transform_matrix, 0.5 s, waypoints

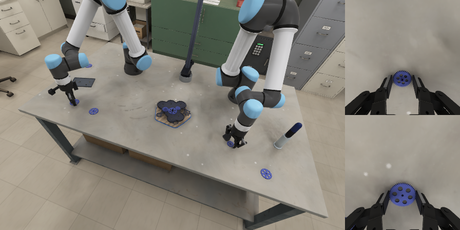R 540 -592 21, 0 -1 -100, -67 -74 0, 55. L 486 404 23, 0 0 -100, -69 -72 0, 44. Camera 1088 195 796, -65 -16 -75, -32 95 7
right matrix: 0.743 -0.669 -0.001 0.540 -0.669 -0.743 -0.005 -0.592 0.003 0.005 -1.000 0.021; gripper: 0.055
left matrix: 0.720 -0.694 -0.004 0.486 -0.694 -0.720 -0.001 0.404 -0.002 0.003 -1.000 0.023; gripper: 0.044

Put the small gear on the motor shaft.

right matrix: 0.743 -0.669 -0.001 0.540 -0.669 -0.743 -0.006 -0.592 0.003 0.004 -1.000 0.021; gripper: 0.053
left matrix: 0.721 -0.693 -0.004 0.486 -0.693 -0.721 0.000 0.404 -0.002 0.003 -1.000 0.025; gripper: 0.037
